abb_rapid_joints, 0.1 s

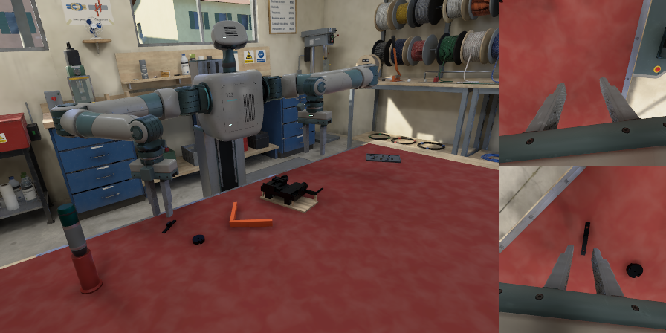R joints 91 86 -94 119 -91 87 82, 435 -509 62, 0 0 -100, 75 66 0, 34. L joints 97 39 -92 132 -85 88 17, 442 143 109, 0 0 -100, -97 -24 0, 62. Torso joints 583. Base. Camera 1245 -705 481, -79 51 -35, 57 82 -7
T_ROB_R: MoveAbsJ [90.9,86.0,-93.6,119.1,-91.2,87.4,81.9], vmax, fine, tool0;
T_ROB_R: g_MoveTo 33.5;
T_ROB_L: MoveAbsJ [96.7,38.5,-92.4,131.9,-85.3,87.9,17.0], vmax, fine, tool0;
T_ROB_L: g_MoveTo 61.7;
Set_torso [583.2];
Set_base [0.0,0.0,0.0];

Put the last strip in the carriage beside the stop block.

T_ROB_R: MoveAbsJ [90.0,85.8,-94.1,119.3,-92.2,86.1,82.4], vmax, fine, tool0;
T_ROB_R: g_MoveTo 29.5;
